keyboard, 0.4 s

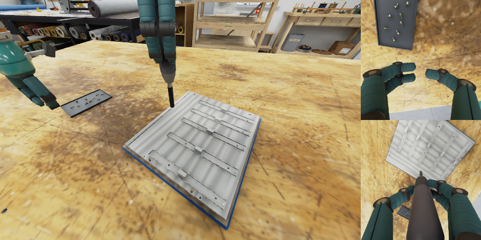R -26 61 235, 2 100 9, -2 9 -100, 21, tips 0 -19 143, 12 20 146, -12 19 146. L -346 200 254, -1 100 -2, 86 0 -51, 17, tips 0 17 128, 12 -17 129, -12 -17 130. Base. Head 15 45. Camera 277, 0 71 71, 100 0 0

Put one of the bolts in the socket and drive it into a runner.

R> x15 L> a12 f15 w61 i1 q36 x3 thumb 0 -1 0 index 0 2 0 middle 0 2 0
